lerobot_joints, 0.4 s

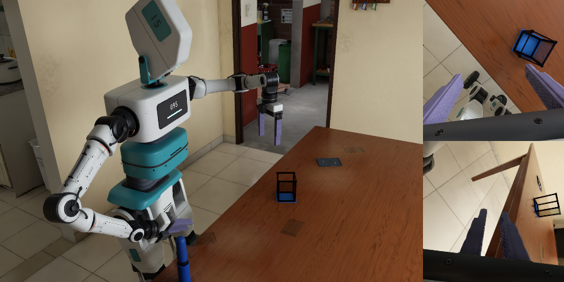R joints 9 67 -84 115 -151 -17 -69, 215 -88 764, 29 87 -40, 57 17 80, 24. L joints 71 64 -58 112 88 -107 -81, 411 321 1001, 0 0 -100, 80 -60 0, 110. Torso joints 385. Base. Camera 929 -1164 1700, -43 80 -41, 89 45 -5
{"right_j1.pos": 9.5, "right_j2.pos": 67.4, "right_j3.pos": -84.0, "right_j4.pos": 114.7, "right_j5.pos": -150.9, "right_j6.pos": -17.3, "right_j7.pos": -68.6, "right_grip.pos": 19, "left_j1.pos": 71.1, "left_j2.pos": 64.1, "left_j3.pos": -57.5, "left_j4.pos": 112.3, "left_j5.pos": 88.2, "left_j6.pos": -107.0, "left_j7.pos": -81.0, "left_grip.pos": 86, "t1.pos": 385.4, "forward.pos": 0.0, "left.pos": 0.0, "turn_left.pos": 0.0}

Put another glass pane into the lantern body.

{"right_j1.pos": -7.8, "right_j2.pos": 59.0, "right_j3.pos": -74.9, "right_j4.pos": 95.1, "right_j5.pos": -144.5, "right_j6.pos": -52.3, "right_j7.pos": -92.9, "right_grip.pos": 19, "left_j1.pos": 71.1, "left_j2.pos": 64.1, "left_j3.pos": -57.6, "left_j4.pos": 112.3, "left_j5.pos": 88.2, "left_j6.pos": -107.0, "left_j7.pos": -81.0, "left_grip.pos": 86, "t1.pos": 385.4, "forward.pos": 0.0, "left.pos": 0.0, "turn_left.pos": 0.0}
